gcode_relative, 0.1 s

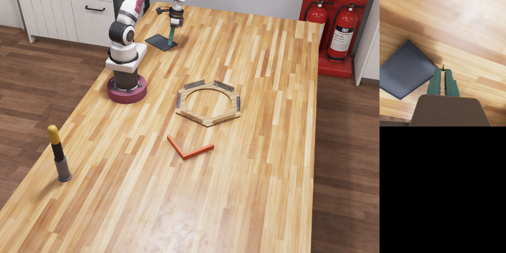R 87 372 56, -17 -9 -98, 27 -96 4, 6. Camera 603 -1361 1107, -17 73 -66, 97 25 2

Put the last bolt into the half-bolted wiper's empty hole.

G91 G1 X17.6 Y-12.9 Z1.8 A-1.3 B3.8 C-5.5 S0.0
